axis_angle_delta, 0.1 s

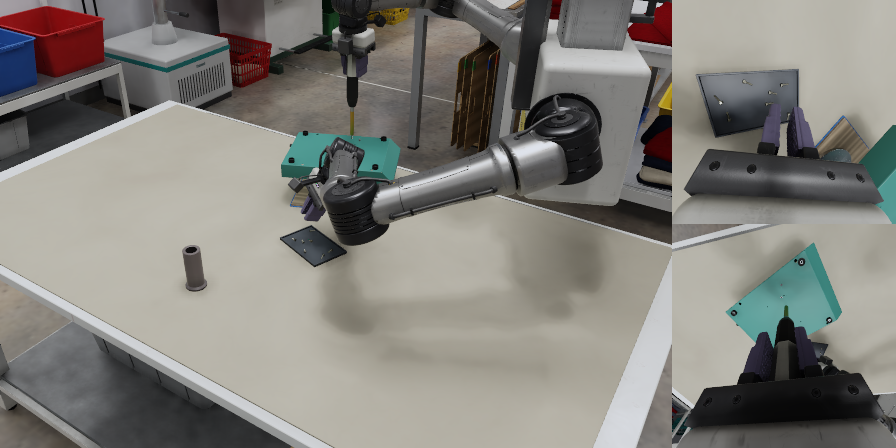R 495 -294 344, -4 -10 -99, -93 38 0, 28. L 549 -2 84, 46 1 -89, 55 -79 27, 12. Base. Camera 228 1299 899, 17 -83 -53, -98 -19 -1

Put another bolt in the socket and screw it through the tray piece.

right position: -0.3 -1.4 -0.2; rotation: 0.16 0.98 -0.08 0.1; gripper: 0.0
left position: 1.2 -0.6 -0.3; rotation: -0.35 0.50 0.80 24.5
base: 0.0 0.0 0.0
